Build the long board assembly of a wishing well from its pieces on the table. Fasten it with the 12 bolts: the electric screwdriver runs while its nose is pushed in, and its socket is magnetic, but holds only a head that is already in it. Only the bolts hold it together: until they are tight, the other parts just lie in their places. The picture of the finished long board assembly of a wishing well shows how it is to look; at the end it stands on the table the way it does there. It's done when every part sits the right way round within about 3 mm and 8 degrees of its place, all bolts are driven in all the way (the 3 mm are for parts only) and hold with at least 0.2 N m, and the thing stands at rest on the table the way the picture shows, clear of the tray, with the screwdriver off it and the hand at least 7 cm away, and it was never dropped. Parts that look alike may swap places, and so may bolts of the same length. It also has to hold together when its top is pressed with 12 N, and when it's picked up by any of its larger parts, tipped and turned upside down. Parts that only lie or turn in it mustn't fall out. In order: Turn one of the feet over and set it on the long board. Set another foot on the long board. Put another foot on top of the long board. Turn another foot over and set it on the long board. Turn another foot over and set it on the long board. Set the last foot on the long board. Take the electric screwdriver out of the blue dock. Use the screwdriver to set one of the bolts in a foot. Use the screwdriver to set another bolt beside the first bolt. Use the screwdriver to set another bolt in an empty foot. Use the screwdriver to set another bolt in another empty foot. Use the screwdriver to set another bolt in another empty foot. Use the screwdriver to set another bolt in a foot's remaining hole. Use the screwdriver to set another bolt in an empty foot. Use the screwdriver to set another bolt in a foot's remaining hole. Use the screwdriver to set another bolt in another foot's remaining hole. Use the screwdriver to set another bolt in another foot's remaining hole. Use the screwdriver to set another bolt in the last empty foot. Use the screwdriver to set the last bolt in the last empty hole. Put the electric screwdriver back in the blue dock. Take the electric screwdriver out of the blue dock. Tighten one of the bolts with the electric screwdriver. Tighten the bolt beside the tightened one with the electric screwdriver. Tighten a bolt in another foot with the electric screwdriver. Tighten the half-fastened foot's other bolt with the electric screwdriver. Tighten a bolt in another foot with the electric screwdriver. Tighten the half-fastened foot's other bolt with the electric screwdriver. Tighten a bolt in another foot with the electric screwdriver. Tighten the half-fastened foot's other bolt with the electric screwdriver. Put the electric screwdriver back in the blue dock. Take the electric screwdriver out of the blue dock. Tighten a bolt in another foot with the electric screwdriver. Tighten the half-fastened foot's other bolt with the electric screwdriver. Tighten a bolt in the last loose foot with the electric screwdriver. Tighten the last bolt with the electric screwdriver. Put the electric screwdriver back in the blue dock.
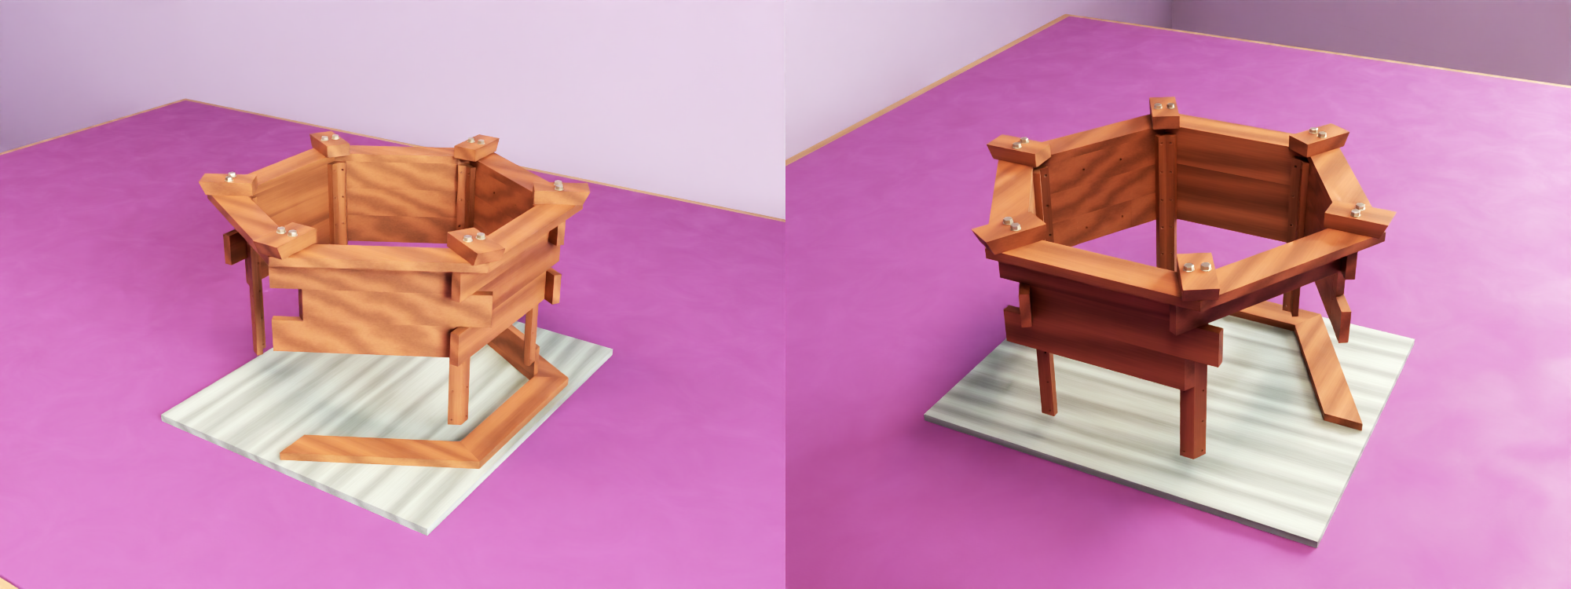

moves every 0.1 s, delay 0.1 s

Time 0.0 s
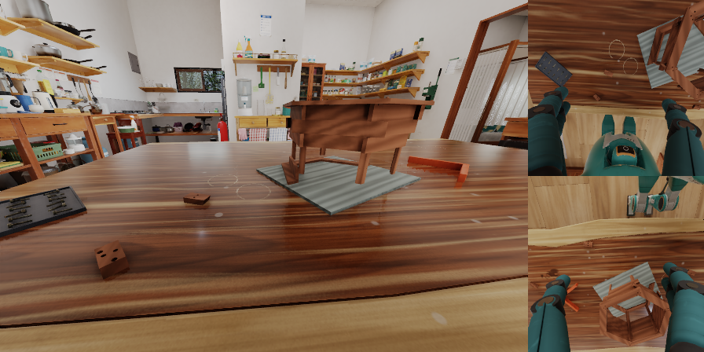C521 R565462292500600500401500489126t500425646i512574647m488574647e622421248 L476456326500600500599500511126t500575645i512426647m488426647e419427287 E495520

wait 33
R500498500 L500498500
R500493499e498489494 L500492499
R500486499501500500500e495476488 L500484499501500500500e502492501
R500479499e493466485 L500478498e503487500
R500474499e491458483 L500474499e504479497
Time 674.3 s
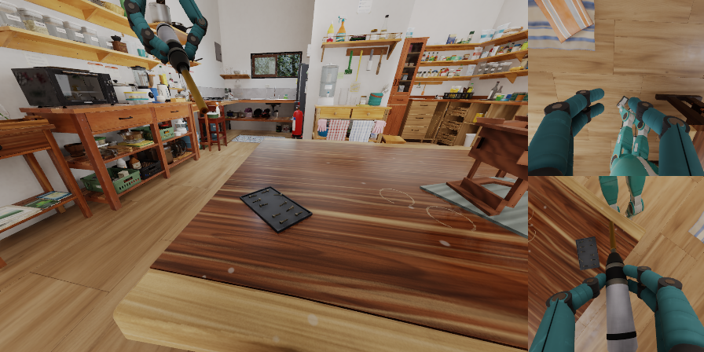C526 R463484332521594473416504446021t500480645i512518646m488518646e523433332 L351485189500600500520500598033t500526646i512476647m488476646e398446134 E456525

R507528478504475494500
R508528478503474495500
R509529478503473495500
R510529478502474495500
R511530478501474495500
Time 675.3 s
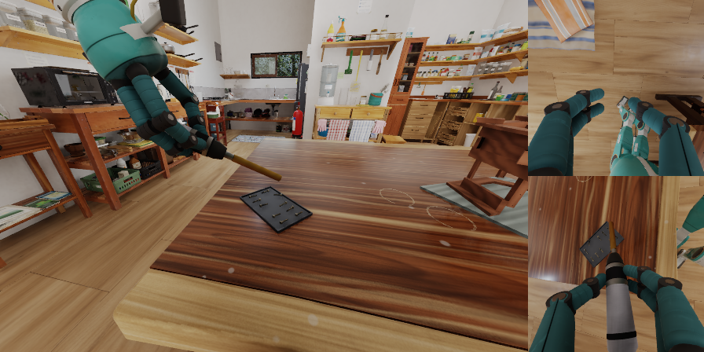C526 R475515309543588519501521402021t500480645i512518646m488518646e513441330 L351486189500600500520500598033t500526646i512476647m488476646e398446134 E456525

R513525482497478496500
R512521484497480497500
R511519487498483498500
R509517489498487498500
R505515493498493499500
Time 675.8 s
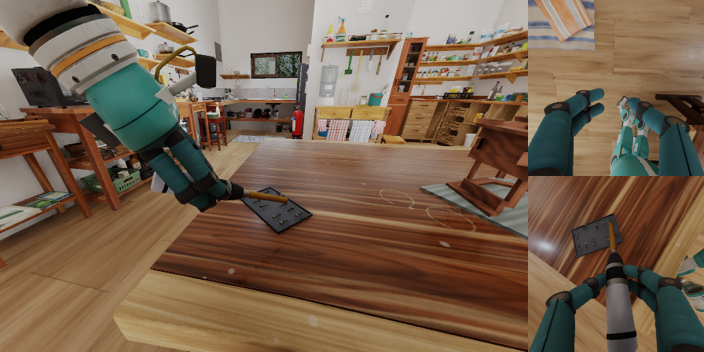C526 R482529301538587533541516410021t500480645i512518646m488518646e508447329 L351486189500600500520500598033t500526646i512476647m488476646e398447134 E456525

R502514497
R501508500
hold
hold
hold
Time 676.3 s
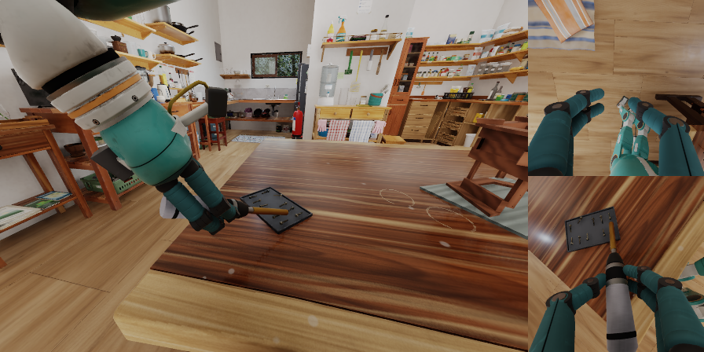C526 R483535299537587534547514413021t500480645i512518646m488518646e506451329 L351486189500600500520500598033t500526646i512476647m488476646e398447134 E456525

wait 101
R502500501
R505501504
R507502505
R508503506
R507504506
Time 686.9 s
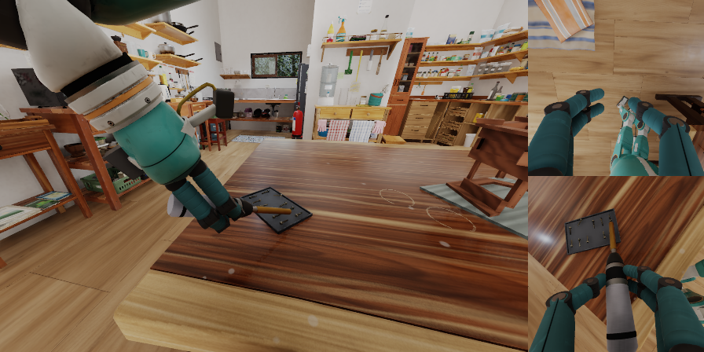C526 R485535301537587534547514413021t500480645i512518646m488518646e508451330 L351486189500600500520500598033t500526646i512476647m488476646e398447134 E456525

R506505505
R505506503
R504505502
R503504503
R503502503
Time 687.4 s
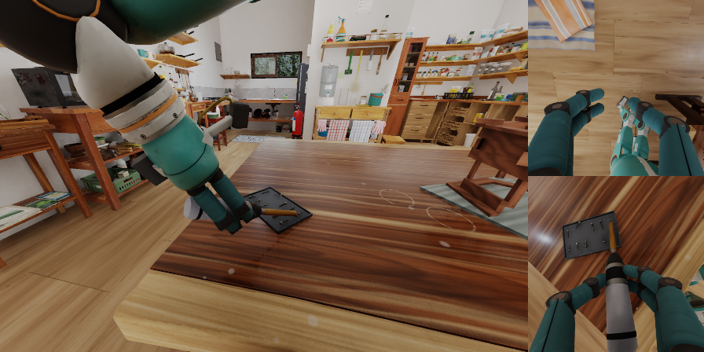C526 R488538303537587534547514413021t500480645i512518646m488518646e511453332 L351486189500600500520500598033t500526646i512476647m488476646e398447134 E456525

R503501502
R502501502
R501502501
R501502501
R501502501
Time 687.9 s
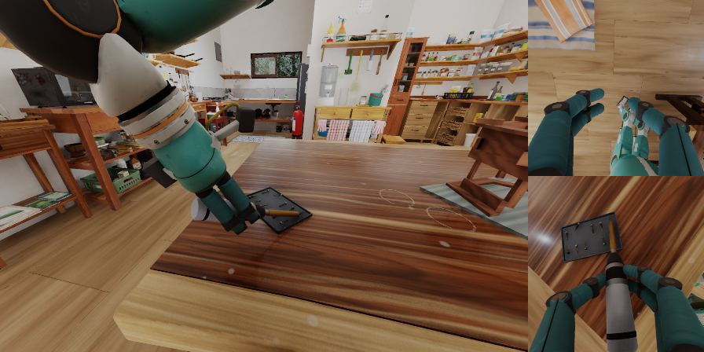C526 R489540304537587533547514413021t500480645i512518646m488518646e513453333 L351486189500600500520500598033t500526646i512476647m488476646e398447134 E456525

Re498498499
R500501500
R500500500
hold
hold
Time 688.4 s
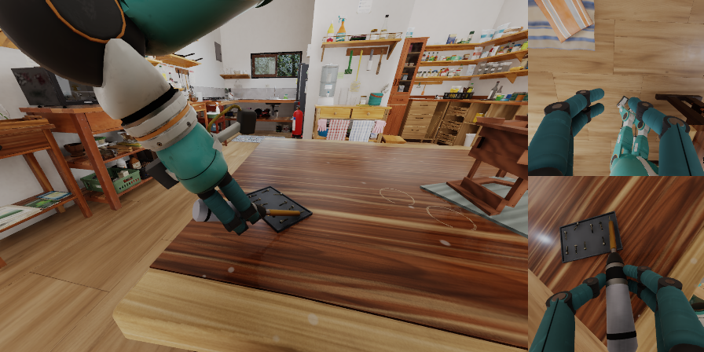C526 R490540305537587534547514413021t500480645i512518646m488518646e512453333 L351485189500600500520500598033t500526646i512476647m488476646e398446134 E456525

hold
hold
hold
hold
hold
hold
hold
hold
hold
Rt500524489
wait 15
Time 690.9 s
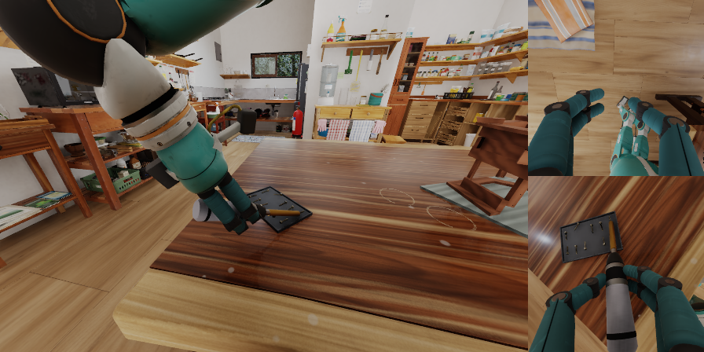C526 R490540305537587534547514413021t500480645i512517646m488518646e512453333 L351485189500600500520500598033t500526646i512476647m488476646e398446134 E456525

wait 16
R500499501
R501499502
hold
R502500501
R502500501
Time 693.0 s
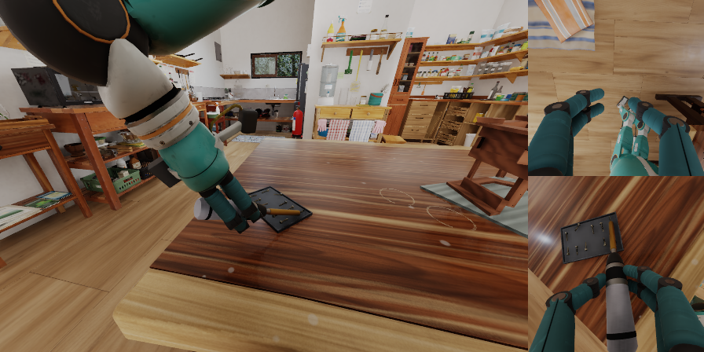C526 R490540305537587534547514413021t500480645i512517646m488518646e513452333 L351485189500600500520500598033t500526646i512476647m488476646e398446134 E456525

R501499501
R501499501
R501499501
R501500501
R501500501
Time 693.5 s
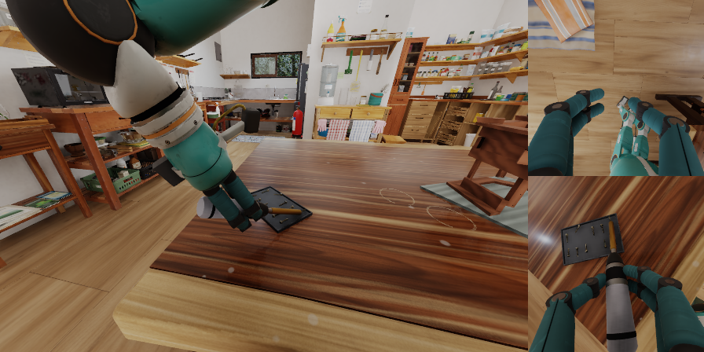C526 R491540306537587534547514413021t500480645i512517646m488518646e514452334 L351485189500600500520500598033t500526646i512476647m488476646e398446134 E456525

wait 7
R501500500
R502500501
R502500501501500500500
R501500501502501500500
R501502500502501499500
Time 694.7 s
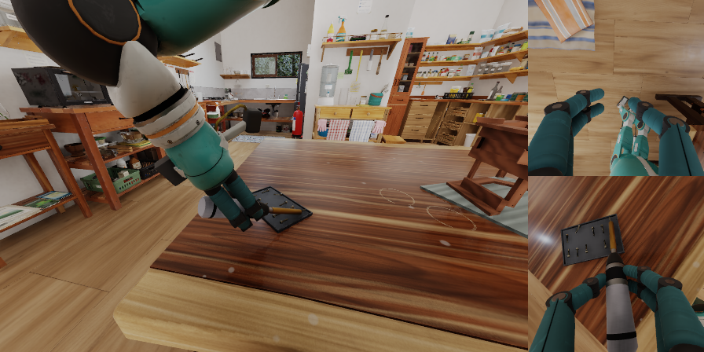C526 R491540306536587534547514413021t500480645i512517646m488518646e514452334 L351485189500600500520500598033t500526646i512476647m488476646e398446134 E456525

R501503500503501499500
R500504500507503501500
R500504500508503501500
R501504500501500497500
R501504501494496492500
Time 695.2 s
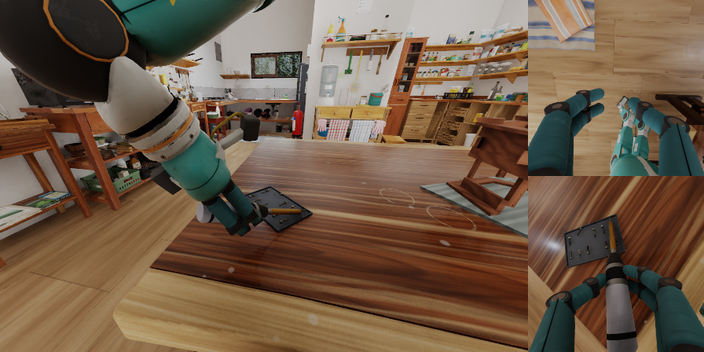C526 R491541306537584540544522413021t500480645i512517646m488518646e510454332 L351485189500600500520500598033t500526646i512476647m488476646e398446134 E456525

R500503502490495490500
R500503502493496492500
R501504502501500497500
R501505501507502501500
R501505500508502501500
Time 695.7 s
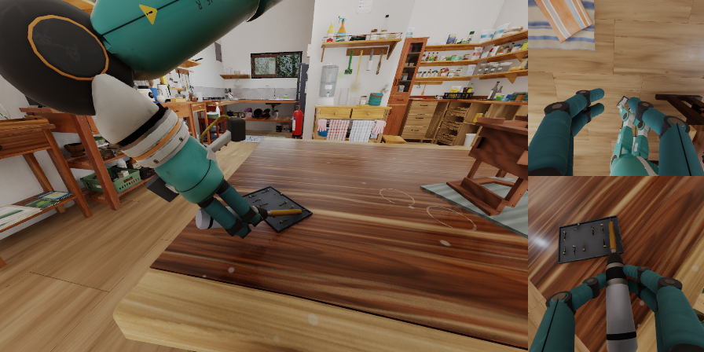C526 R490543306545582535551509414021t500480645i512517646m488518646e508456331 L351485189500600500520500598033t500526646i512476647m488476646e398446134 E456525

R502504500506502500500
R502503501
R502501501
R500499500
R498498499
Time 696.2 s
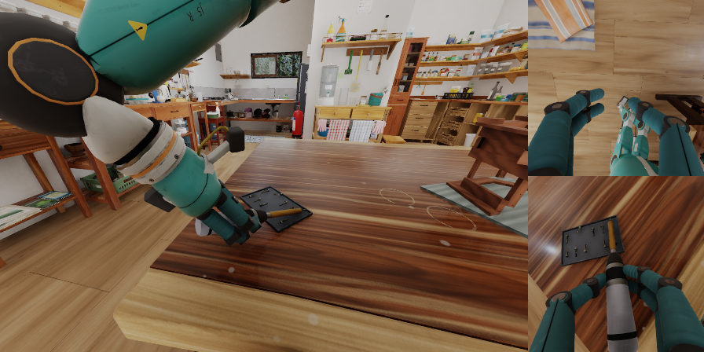C526 R490544305545579541548517414021t500480645i512517646m488518646e505458330 L351485189500600500520500598033t500526646i512476647m488476646e398446134 E456525

R497496499
R495494497
R492492496
R488492496
R484493498e490494492
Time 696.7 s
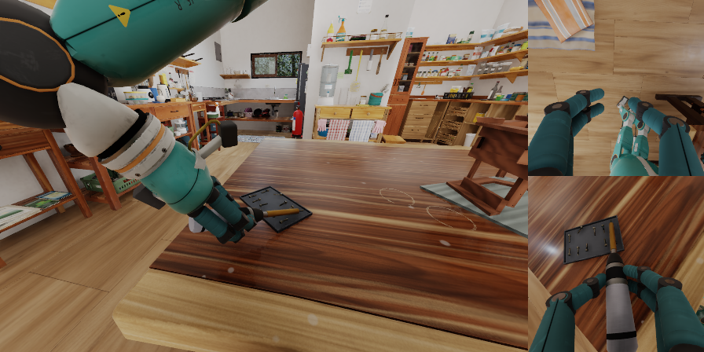C526 R488542304545579541548517414021t500480645i512517646m488518646e503457328 L351485189500600500520500598033t500526646i512476647m488476646e398446134 E456525

R485494499
R491496499
R498499500
hold
hold
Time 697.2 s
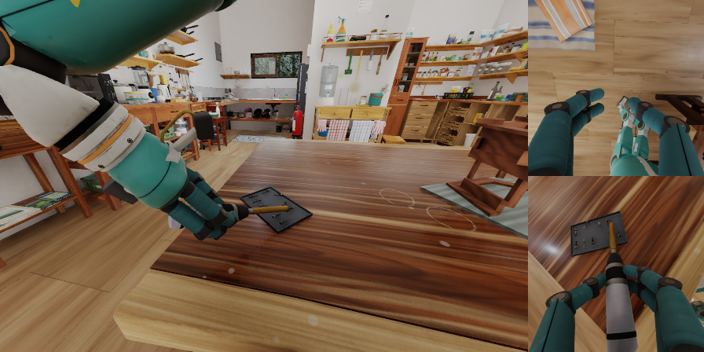C526 R482540303545579541548517414021t500480645i512517646m488518646e500456326 L351486189500600500520500598033t500526646i512476647m488476646e398446134 E456525

hold
hold
hold
hold
hold
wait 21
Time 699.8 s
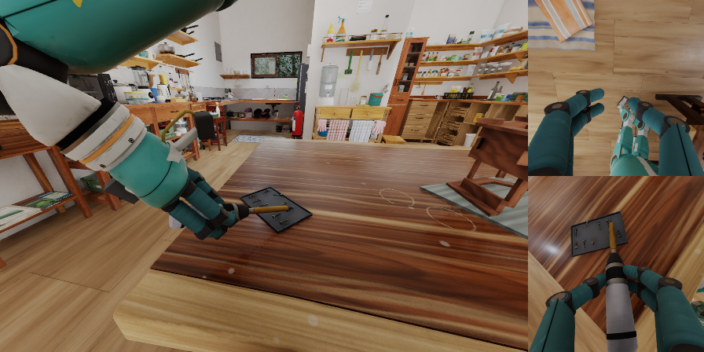C526 R482540304545579541548517414021t500480645i512517646m488518646e500456326 L351486189500600500520500598033t500526646i512476647m488476646e398446134 E456525

hold
hold
hold
hold
hold
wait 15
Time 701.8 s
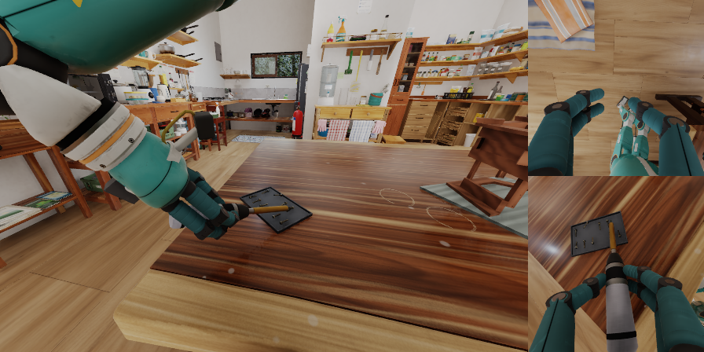C526 R482540304545579541548517414021t500480645i512517646m488518646e500456326 L351486189500600500520500598033t500526646i512476647m488476646e398446134 E456525

hold
hold
hold
hold
hold
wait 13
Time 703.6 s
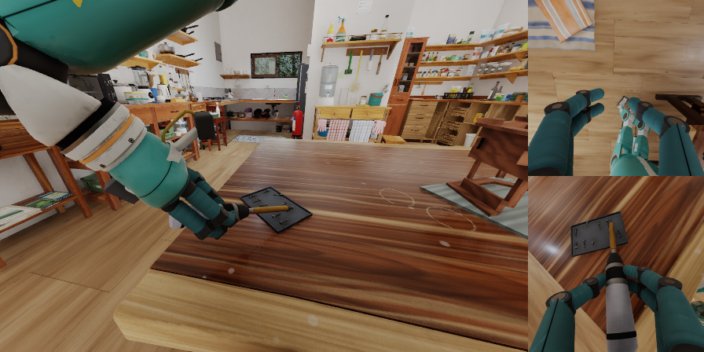C526 R482540304545579541548517414021t500480645i512517646m488518646e500456326 L351486189500600500520500598033t500526646i512476647m488476646e398446134 E456525

hold
hold
hold
hold
hold
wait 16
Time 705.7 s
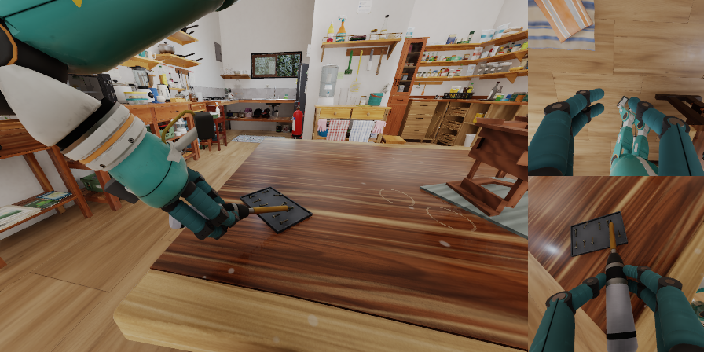C526 R482540304545579541548517414021t500480645i512517646m488518646e500456326 L351486189500600500520500598033t500526646i512476647m488476646e398446134 E456525

hold
hold
hold
hold
hold
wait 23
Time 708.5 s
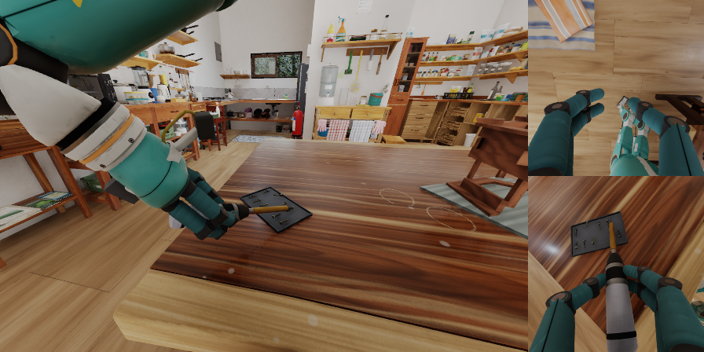C526 R482540304545579541548517414021t500480645i512517646m488518646e500456326 L351486189500600500520500598033t500526646i512476647m488476646e398446134 E456525

hold
hold
hold
hold
hold
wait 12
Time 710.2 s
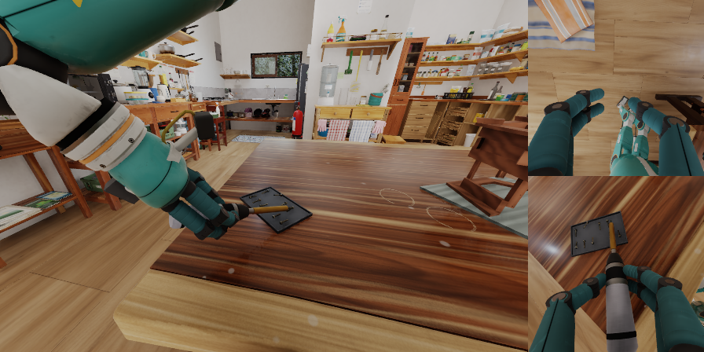C526 R482540304545579541548517414021t500480645i512517646m488518646e500456326 L351486189500600500520500598033t500526646i512476647m488476646e398446134 E456525

hold
hold
hold
hold
hold
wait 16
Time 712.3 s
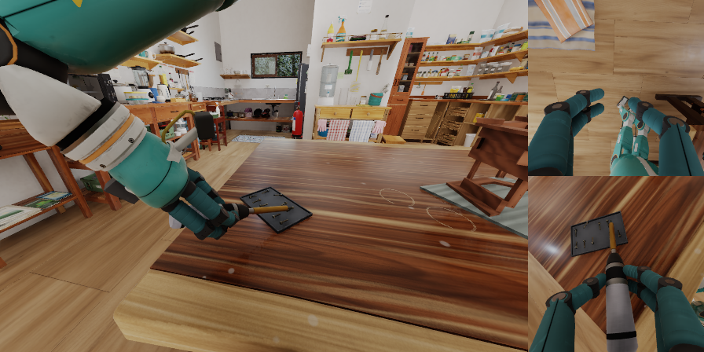C526 R482540304545579541548517414021t500480645i512517646m488518646e500456326 L351486189500600500520500598033t500526646i512476647m488476646e398446134 E456525

hold
hold
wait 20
R499493500
R499482500
R499470500
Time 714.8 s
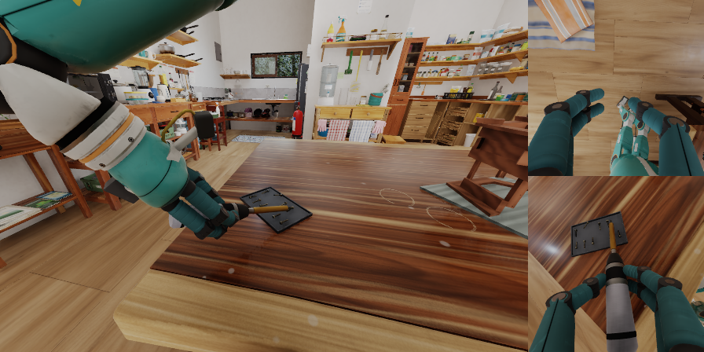C526 R482539304545579541548517414021t500480645i512517646m488518646e500455326 L351486189500600500520500598033t500526646i512476647m488476646e398446134 E456525

R499461499e506472499
R500454500e507459494
R501451501
R500451501e512457490
R500455499500500499500e510460487
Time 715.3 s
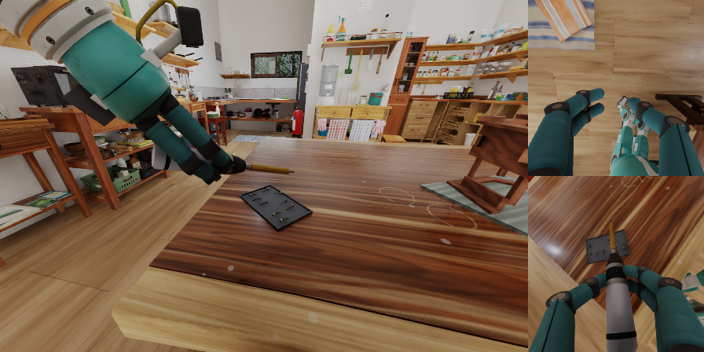C526 R482517304545579541548517414021t500480645i512517646m488518646e505437325 L351484189500600500520500598033t500526646i512476647m488476646e398446134 E456525

R499458499e510463486
R499463500e511467486 Le500501501
R500470500
R502478499
R499476500
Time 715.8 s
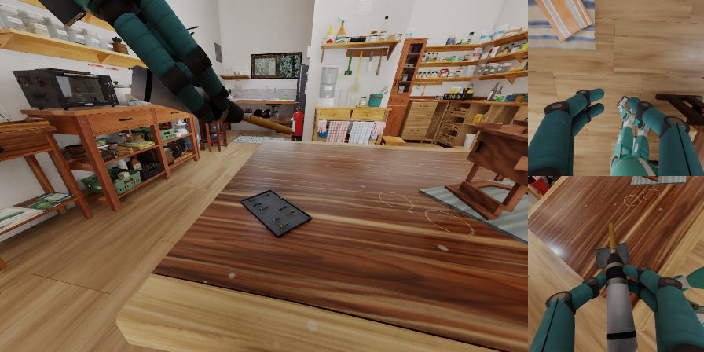C526 R482499304546579540548516414021t500480645i512517646m488518646e510422319 L351489189502600499520500598033t500526646i512476647m488476646e398449134 E456525

hold
hold
hold
hold
hold
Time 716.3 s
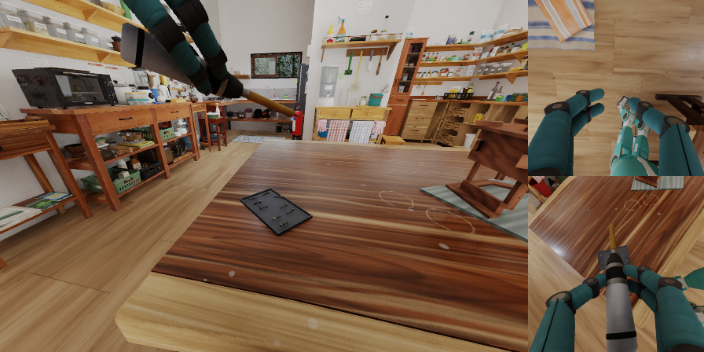C526 R482494303545579541548517414021t500480645i512517646m488518646e513419318 L351487189500600500520500598033t500526646i512476647m488476646e398448134 E456525

B500500498
B499498491
R500499500 B498496481
B497494471
B496492461
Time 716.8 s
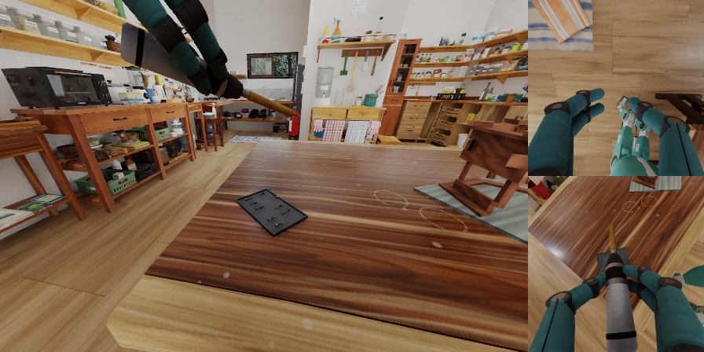C526 R482494303546579541548517414021t500480645i512517646m488518646e513419319 L351487189501600500520500598033t500526646i512476647m488476646e398448134 E456525

B494490453
B493489445
B493488438
B492487433
B491486428
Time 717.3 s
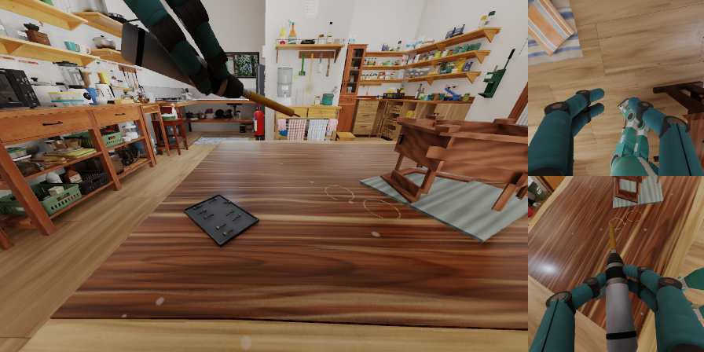C526 R482494303545579541548517414021t500480645i512517646m488518646e513419319 L351487189500600500520500598033t500526646i512476647m488476646e398448134 E456525

B491485423
B491484420
B491484421
B490484420
B490485422
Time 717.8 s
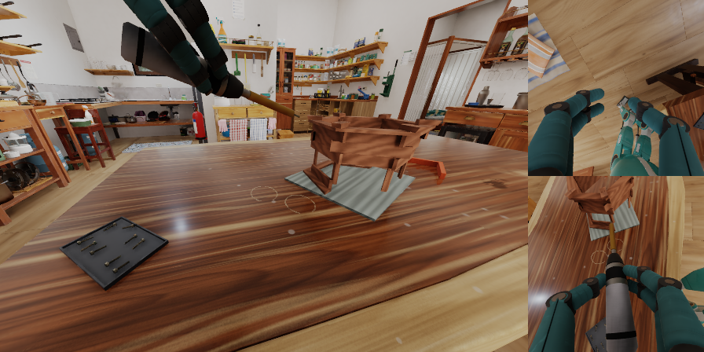C526 R482494303545579541548517414021t500480645i512517646m488518646e513419318 L351487189501600500520500598033t500526646i512476647m488476646e398448134 E456525

B491485424
B492486429
B492487434
B493488439
B494490447
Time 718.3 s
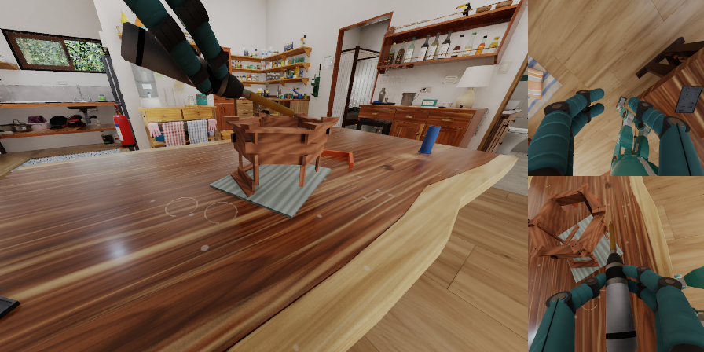C526 R482494303545579541548517414021t500480645i512517646m488518646e513419318 L351487189501600500520500598033t500526646i512476647m488476646e398448134 E456525

B495491454
B496493464
B497494473
B498496483
B499499493
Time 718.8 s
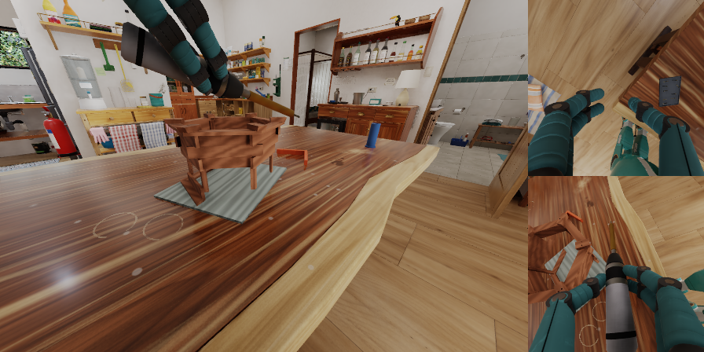C526 R482494303545579541548517414021t500480645i512517646m488518646e513419318 L351487189500600500520500598033t500526646i512476647m488476646e398448134 E456525

hold
hold
hold
hold
hold
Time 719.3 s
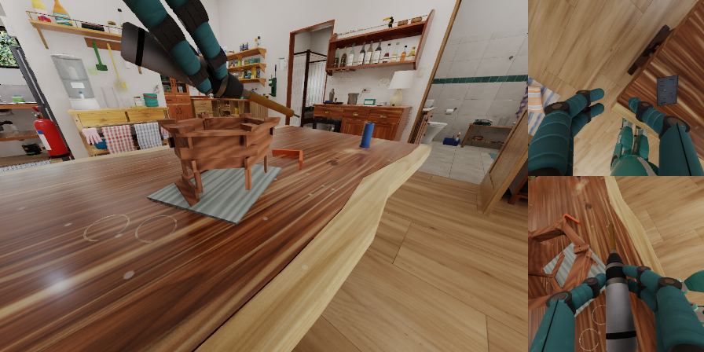C526 R482494303545579541548517414021t500480645i512517646m488518646e513419319 L351487189500600500520500598033t500526646i512476647m488476646e398448134 E456525

hold
hold
hold
hold
hold
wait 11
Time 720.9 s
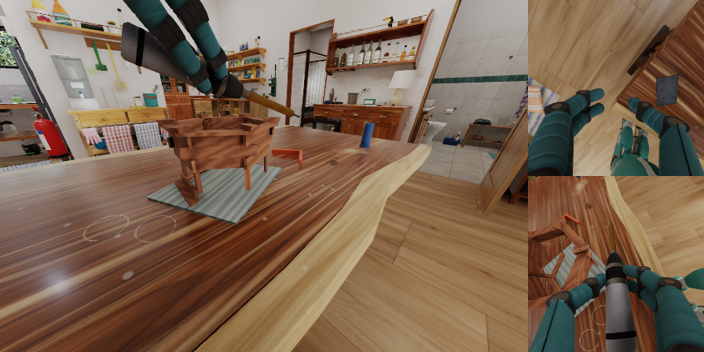C526 R482494303545579541548517414021t500480645i512517646m488518646e513419318 L351487189500600500520500598033t500526646i512476647m488476646e398448134 E456525

hold
hold
hold
hold
hold
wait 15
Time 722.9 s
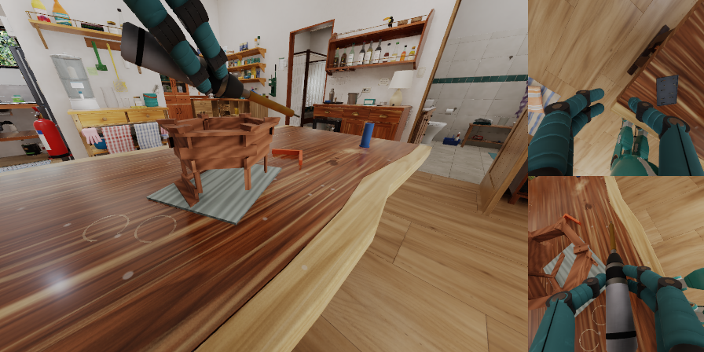C526 R482494303545579541548517414021t500480645i512517646m488518646e513419318 L351487189500600500520500598033t500526646i512476647m488476646e398448134 E456525

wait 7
R500493502e504494498
R499482505499501502500e511485495
R496475516497504505500e522484499
R493473531494508509500
R492476543492510512500
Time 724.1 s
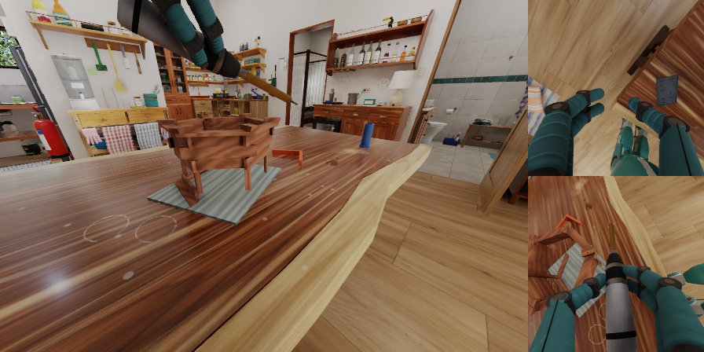C526 R481486308543583536544516412021t500480645i512517646m488518646e518414318 L351487189500600500520500598033t500526646i512476647m488476646e398447134 E456525

R491478549493511514500
R492482552493511514500
R494484553494511515500e527507511
R496484553495511516500
R497484554495512517500
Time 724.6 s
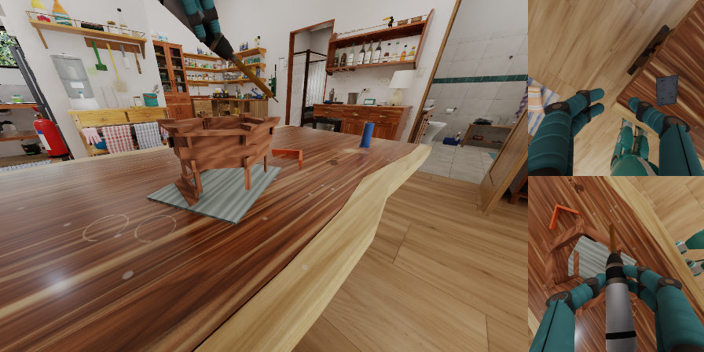C526 R476476335524596516520511403021t500480645i512517646m488518646e535418326 L351487189500600500520500598033t500526646i512476647m488476646e398448134 E456525

R500485554495512517500
R503485553496512518500
R505486554498513519500
R506487554498514520500
R507488553499514520500
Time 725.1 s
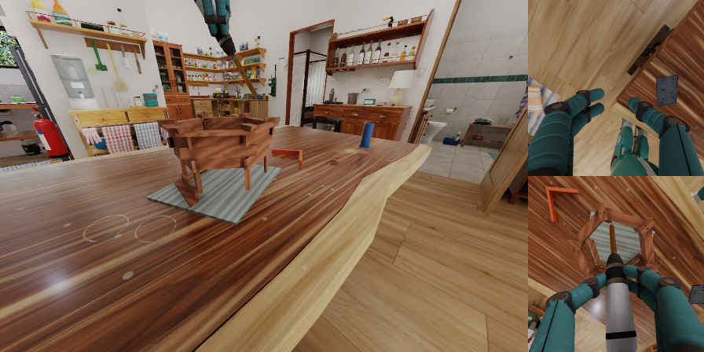C526 R476468365493600505494505400021t500480645i512517646m488518646e546424331 L351487189500600500520500598033t500526646i512476647m488476646e398448134 E456525

R509490552500514521500
R511492549501514521500
R511495542502514520500
R510500533503512517500
R508505525503510514500
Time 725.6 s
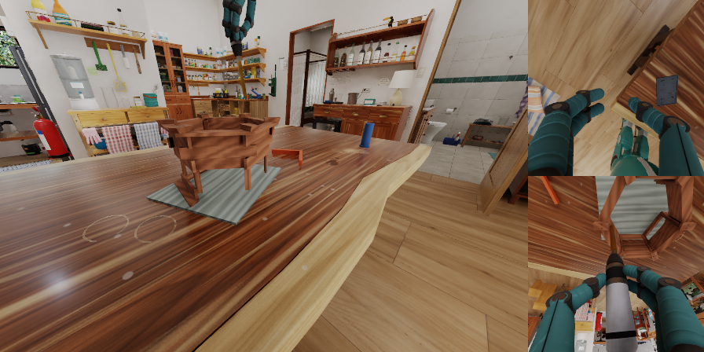C526 R480464391459590511468497405021t500480645i512517646m488518646e554430333 L351487189500600500520500598033t500526646i512476647m488476646e398448134 E456525

R505510517502507510500
R502513508501503505500
R500510502
R499504500
hold
